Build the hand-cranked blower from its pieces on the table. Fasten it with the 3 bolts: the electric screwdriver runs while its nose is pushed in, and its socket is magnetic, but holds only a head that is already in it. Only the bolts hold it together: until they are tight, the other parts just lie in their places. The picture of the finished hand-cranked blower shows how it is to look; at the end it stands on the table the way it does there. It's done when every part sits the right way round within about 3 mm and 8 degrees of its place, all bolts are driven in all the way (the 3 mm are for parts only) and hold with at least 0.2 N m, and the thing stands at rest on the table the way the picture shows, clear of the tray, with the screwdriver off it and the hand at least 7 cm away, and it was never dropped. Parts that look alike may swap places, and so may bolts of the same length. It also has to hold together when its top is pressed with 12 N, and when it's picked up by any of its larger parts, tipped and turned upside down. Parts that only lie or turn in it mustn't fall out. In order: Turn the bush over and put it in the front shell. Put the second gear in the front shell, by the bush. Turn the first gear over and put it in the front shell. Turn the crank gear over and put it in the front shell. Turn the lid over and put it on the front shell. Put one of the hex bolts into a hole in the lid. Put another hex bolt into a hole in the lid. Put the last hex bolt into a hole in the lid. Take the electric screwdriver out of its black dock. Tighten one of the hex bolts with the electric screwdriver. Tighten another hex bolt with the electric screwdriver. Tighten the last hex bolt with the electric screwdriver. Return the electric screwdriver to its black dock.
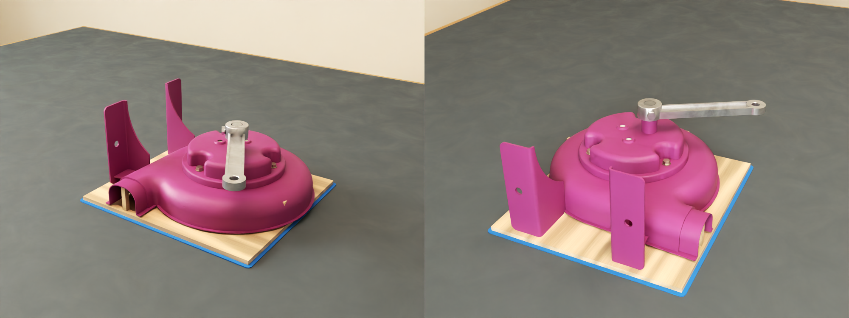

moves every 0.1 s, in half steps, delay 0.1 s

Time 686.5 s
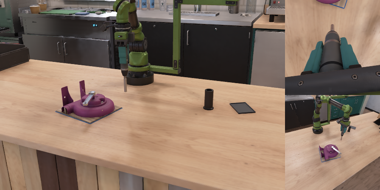C521 R483594596500600500519500598033e483533673

R612490498
R613494502
R611498506
R611496508
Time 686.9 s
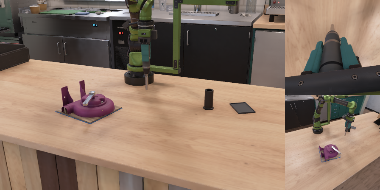C521 R507593595500600500519500598033e490533671

R608492509
R606492510
R607494513
R610498516
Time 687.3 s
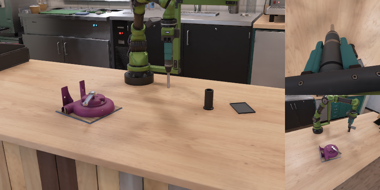C521 R530592597500600500519500598033e498535668

R612500517
R611502520500500500500
R608504524
R598504527
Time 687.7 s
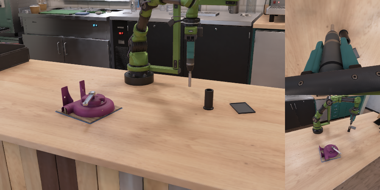C521 R554592601500600500519500598033e510540664

R586502527
R565502520
R540500513
R519498506
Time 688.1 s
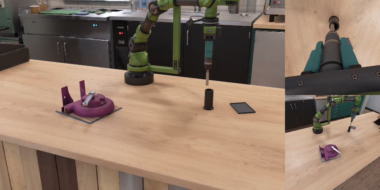C521 R573593606500600500519500598033e520546662

hold
hold
hold
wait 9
R498504499
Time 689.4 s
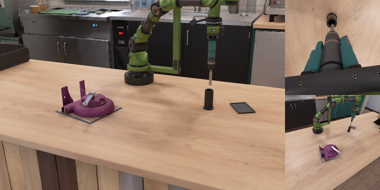C521 R575593607500600500519500598033e522547662

R494516498
R492528498
R494542498
R498554499
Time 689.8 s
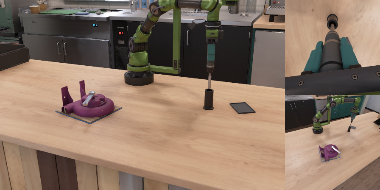C521 R574598606500600500519500598033e520546662

R500566500
R500562500
R500546500
R500530500
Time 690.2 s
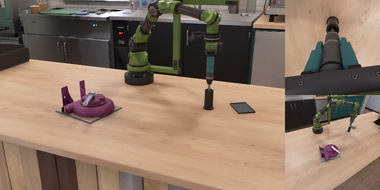C521 R574611606500600500519500598033e519546661

R499526502
R498524499
R498518499
R500512500
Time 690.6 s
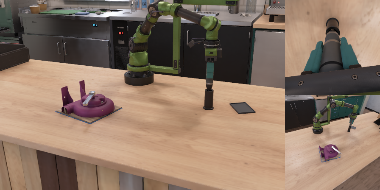C521 R574617606500600500519500598033e519547660

R500508500
R500506500
hold
hold
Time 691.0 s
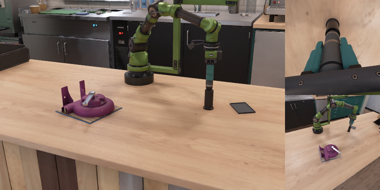C521 R574619606500600500519500598033e519548659

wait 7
R498500499499500502519
hold
hold
R500500500500500500500
hold
